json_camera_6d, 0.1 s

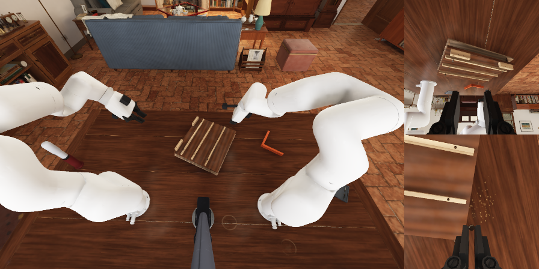R 191 -85 897, -24 44 86, 30 -81 50, 6. L -312 -90 744, 64 47 61, 3 -81 59, 30. Camera 799, 0 -59 -81
{"right": {"position": [0.191, -0.085, 0.897], "rotation": [-0.923, -0.380, -0.065, 0.300, -0.813, 0.499], "gripper": 0.006}, "left": {"position": [-0.312, -0.090, 0.744], "rotation": [-0.767, 0.361, 0.530, 0.028, -0.807, 0.590], "gripper": 0.030}}

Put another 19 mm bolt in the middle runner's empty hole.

{"right": {"position": [0.144, -0.090, 0.898], "rotation": [-0.852, -0.506, -0.137, 0.391, -0.788, 0.476], "gripper": 0.004}, "left": {"position": [-0.312, -0.090, 0.744], "rotation": [-0.767, 0.361, 0.530, 0.028, -0.807, 0.590], "gripper": 0.030}}
